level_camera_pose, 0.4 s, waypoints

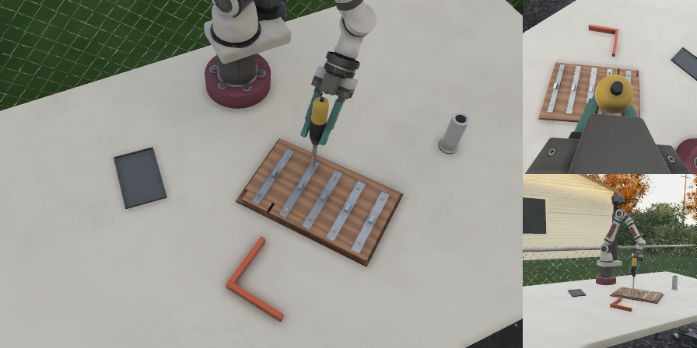R 113 916 718, -31 78 -54, -87 0 50, 32. Camera 1071, 0 83 56, 100 0 0
R528729430469578446413500550032

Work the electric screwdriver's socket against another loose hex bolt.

R528730429469578446413500549000
